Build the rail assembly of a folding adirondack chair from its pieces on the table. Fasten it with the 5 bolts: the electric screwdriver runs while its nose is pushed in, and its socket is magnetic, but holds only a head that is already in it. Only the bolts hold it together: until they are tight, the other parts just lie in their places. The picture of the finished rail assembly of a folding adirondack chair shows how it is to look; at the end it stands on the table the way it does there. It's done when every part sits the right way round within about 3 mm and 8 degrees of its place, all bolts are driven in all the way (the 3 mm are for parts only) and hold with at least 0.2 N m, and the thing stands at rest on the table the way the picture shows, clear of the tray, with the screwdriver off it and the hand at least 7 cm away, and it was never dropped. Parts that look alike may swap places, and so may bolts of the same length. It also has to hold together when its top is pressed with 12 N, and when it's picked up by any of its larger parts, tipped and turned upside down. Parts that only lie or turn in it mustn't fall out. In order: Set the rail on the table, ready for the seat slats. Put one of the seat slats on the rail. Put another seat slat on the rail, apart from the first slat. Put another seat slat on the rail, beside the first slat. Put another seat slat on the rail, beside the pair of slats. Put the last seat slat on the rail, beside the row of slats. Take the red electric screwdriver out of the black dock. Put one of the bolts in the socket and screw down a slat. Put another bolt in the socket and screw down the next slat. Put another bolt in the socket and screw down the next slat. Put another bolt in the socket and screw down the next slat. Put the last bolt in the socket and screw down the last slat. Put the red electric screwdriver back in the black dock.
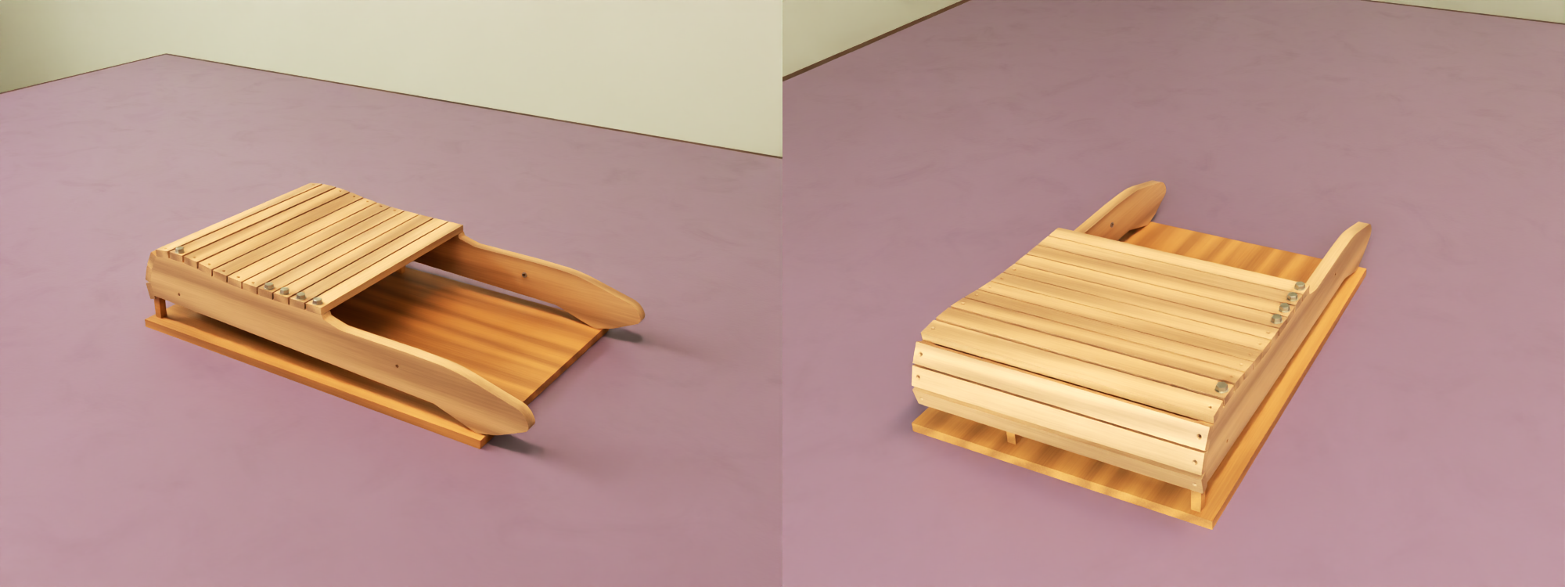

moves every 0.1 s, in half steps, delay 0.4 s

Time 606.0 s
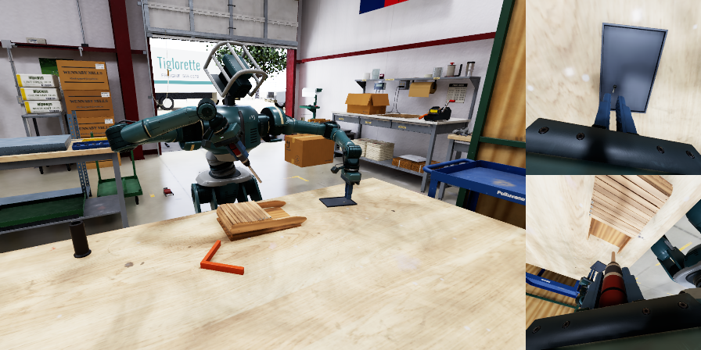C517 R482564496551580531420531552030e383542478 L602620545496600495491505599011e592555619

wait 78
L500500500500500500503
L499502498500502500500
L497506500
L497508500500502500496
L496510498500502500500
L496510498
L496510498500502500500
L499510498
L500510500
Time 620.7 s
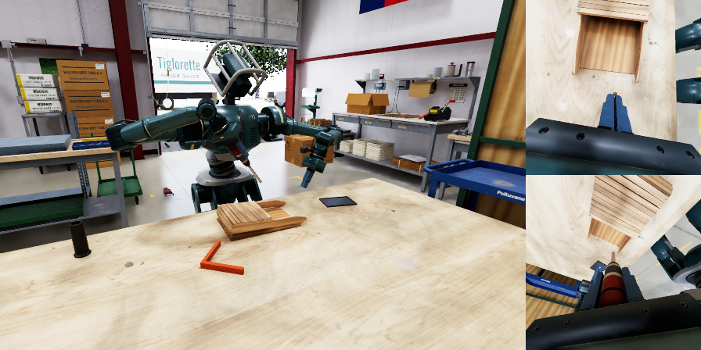C517 R482564496551580531420531552030e383541478 L544600524457586473463511592002e593559606

L416488467497490521500
L431490472497492515500
L445494479496496511500
L463496485498498507500
L479500491
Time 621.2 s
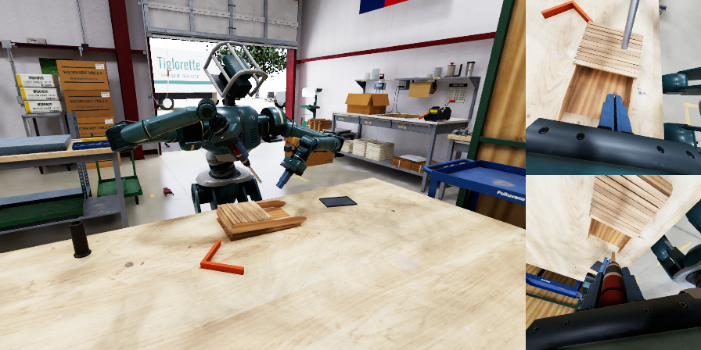C517 R482564496551580531420531552030e383542478 L518597514442573464452504588002e591566592

L490500495
L497500497498500501500
hold
hold
hold
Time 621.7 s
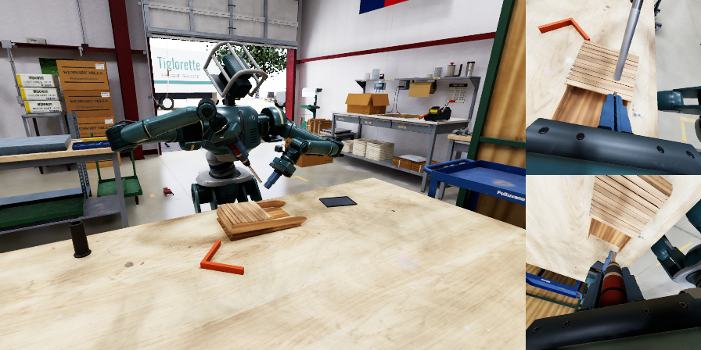C517 R482564496551580531420531552030e383542478 L507596510438568462449502586002e587570583

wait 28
R503502503
R511512509
R515518514e516516491
R511512509
R505504503
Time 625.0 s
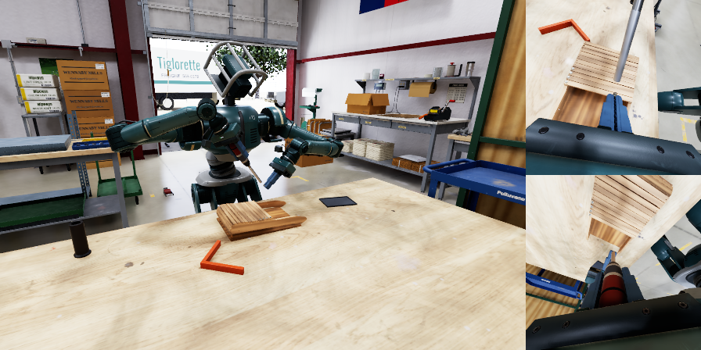C517 R482564496551580531420531552030e383542478 L507596510438568461449502586002e587571583

R500500500
L501498502
hold
R500498500
hold
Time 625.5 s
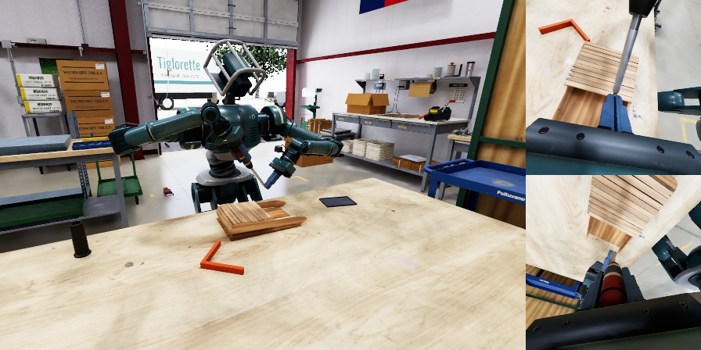C517 R484567498551580531420531552030e386544477 L507596510438568461449502586002e587570583

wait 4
R501500502
R503502503
R503504503
R501504502
R501502502
hold
